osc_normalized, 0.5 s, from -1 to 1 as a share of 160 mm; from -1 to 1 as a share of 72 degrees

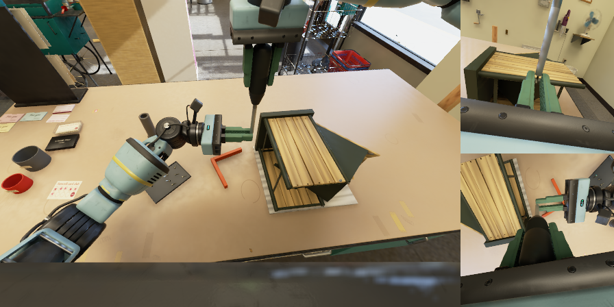R 518 -58 378, 1 0 -100, -11 99 0, 36. L 518 -49 218, -2 -100 0, -100 2 -1, 10. Base. Head 0 52. Camera 179 0 568, 62 0 -79, 0 -100 0

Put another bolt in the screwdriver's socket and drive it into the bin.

[-0.041, -0.063, -0.005, 0.000, 0.000, 0.000, 0.53, -0.004, 0.231, -0.077, 0.011, 0.000, 0.000, 0.83, 0.000, 0.000, 0.000, 0.000, 0.000]
